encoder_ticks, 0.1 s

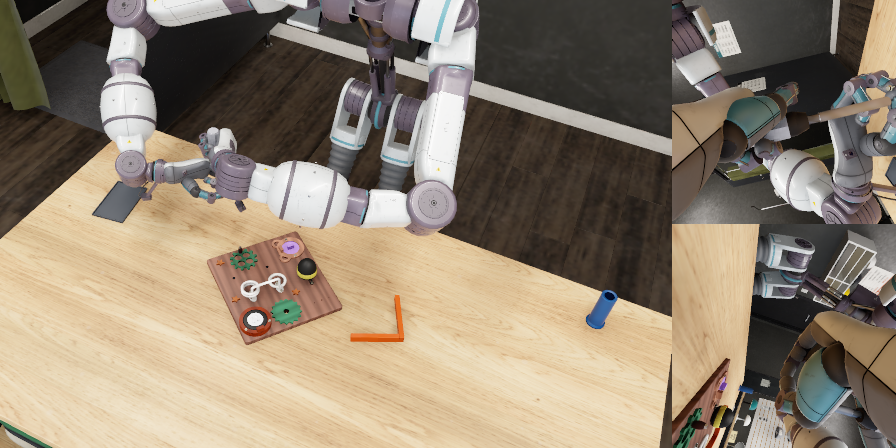R joints 74 66 -90 97 -21 80 -17, 479 -213 891, 17 96 -22, -97 20 12, 0, tips 24 50 133, 28 65 135, 9 54 85. L joints 77 17 -71 97 -51 62 37, 500 -285 1044, -2 -94 -35, 99 2 -11, 0, tips 84 -118 98, 31 -42 82, 7 -44 70. Torso joints 503. Base. Camera 1550 543 2149, -64 -26 -72, -43 90 5
2894,2804,1023,3148,1812,2953,1860,0,24,50,133,28,65,135,9,54,85,2923,2245,1241,3146,1472,2749,2466,0,84,-118,98,31,-42,82,7,-44,70,503,0,0,2048

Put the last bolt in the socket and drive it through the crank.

2894,2804,1023,3148,1812,2952,1860,0,24,51,132,28,65,134,8,54,84,2924,2248,1237,3157,1467,2747,2469,0,84,-118,98,31,-44,78,8,-49,69,503,0,0,2048
